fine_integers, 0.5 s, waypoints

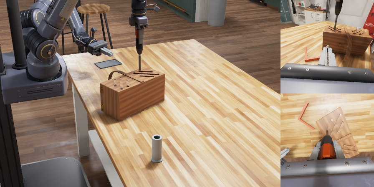R 522 -143 1074, 1 -1 -100, 0 -100 1, 32. L 437 90 935, 49 -85 -17, -86 -50 0, 2. Base. Camera -83 -1859 1673, 30 85 -44, 94 -34 -1
52161,-14329,107399,31326,-34,123,3159,43696,9044,93456,17435,-9995,14608,177,0,0,0

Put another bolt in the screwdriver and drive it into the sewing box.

52125,-14328,107001,31357,-37,81,67,43555,8694,93605,17409,-10051,14588,0,0,-14,-1
